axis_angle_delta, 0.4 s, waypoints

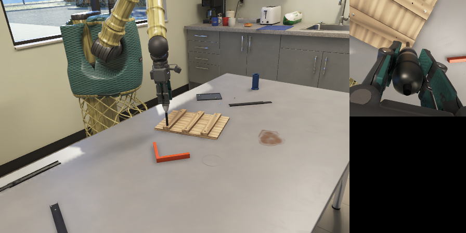R 510 -587 924, 4 3 -100, -2 -100 -3, 33. Base. Camera 831 -1717 1374, -22 88 -42, 98 21 -6

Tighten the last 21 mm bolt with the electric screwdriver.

position: 0.0 0.0 -0.3; rotation: 0.07 -0.97 -0.23 0.1; gripper: 2.3
base: 0.0 0.0 0.0
